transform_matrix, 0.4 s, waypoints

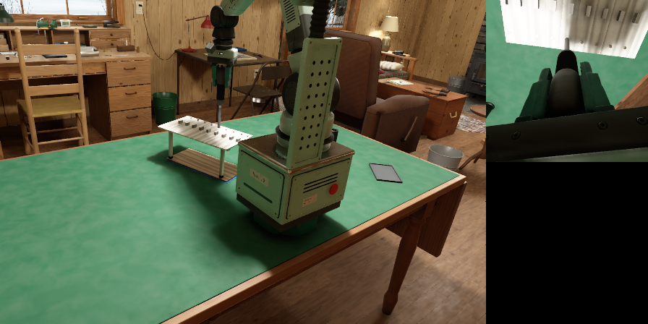R 435 -46 1064, 0 -1 -100, 79 61 0, 34. Camera -661 738 1392, 69 -58 -42, -61 -79 8
matrix: -0.608 0.794 0.002 0.435 0.794 0.608 -0.009 -0.046 -0.008 -0.004 -1.000 1.064; gripper: 0.034

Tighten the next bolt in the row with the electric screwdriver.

matrix: -0.607 0.795 0.001 0.447 0.795 0.607 -0.003 -0.046 -0.003 -0.001 -1.000 1.079; gripper: 0.000
